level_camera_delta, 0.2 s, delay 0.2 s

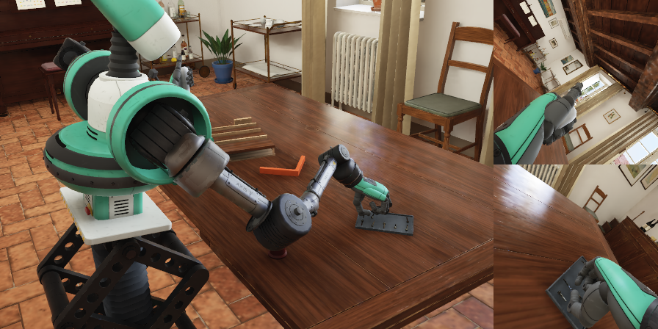R 318 695 1149, 6 100 0, 100 -6 -1, 2, tips 18 35 107, 18 59 107, 7 43 74, -10 40 66, -21 39 60. L -203 416 1794, 91 -26 34, 37 9 -92, 0, tips 68 -95 79, 21 -36 79, 5 -30 68, -11 -28 65, -27 -35 71. Base. Camera 706, -2 41 91, 100 4 0

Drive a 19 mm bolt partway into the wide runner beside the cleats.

R500500500500500500499t500499500i500500500m500500500r500500500l500500500 L501506499500500501500t497499502i501499494m500498493r500499495l500499497 B500500500
